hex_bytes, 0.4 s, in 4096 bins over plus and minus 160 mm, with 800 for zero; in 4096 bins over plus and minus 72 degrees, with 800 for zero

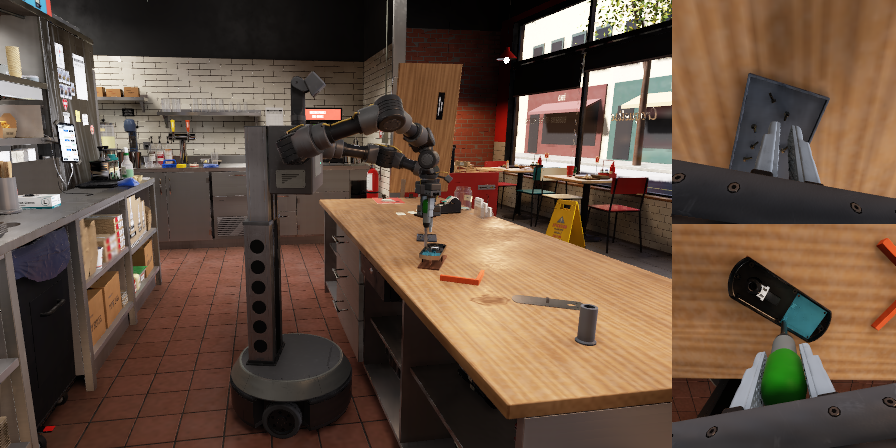R 355 310 1785, 0 100 -1, 40 0 -92, 35. L 456 474 2245, 0 100 -1, 99 0 -12, 11. Base. Camera 1272, 0 19 98, 100 0 0

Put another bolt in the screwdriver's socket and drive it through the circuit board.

7F97E087E7F2801800FF8800800800800800800E64800800800
